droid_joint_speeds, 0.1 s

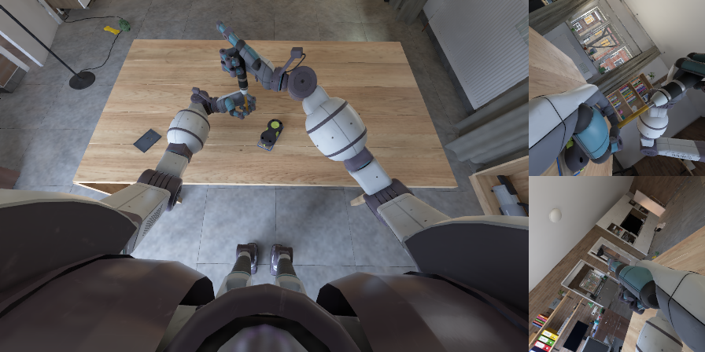R joints 38 22 -39 109 96 -36 40, 559 168 1155, -42 90 6, 91 42 -1, 0, tips 85 117 98, 32 50 83, 7 47 76. L joints 37 18 -17 62 121 -96 -8, 594 85 937, -75 -66 9, -66 74 -13, 0, tips 24 -49 133, 28 -64 135, 9 -55 83. Torso joints 550. Base. Camera 109 3 1504, 36 2 -93, 6 -100 0

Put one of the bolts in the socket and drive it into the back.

[0.00, 0.00, 0.00, 0.00, 0.00, 0.00, 0.00, 1.00, 0.000, 0.000, 0.000, 0.000, 0.000, 0.000, 0.000, 0.000, 0.000, -0.01, -0.02, 0.03, 0.00, 0.02, 0.02, -0.01, 1.00, 0.000, 0.000, 0.000, 0.000, 0.000, 0.000, 0.000, 0.000, 0.000, 0.000, 0.000, 0.000, 0.00]
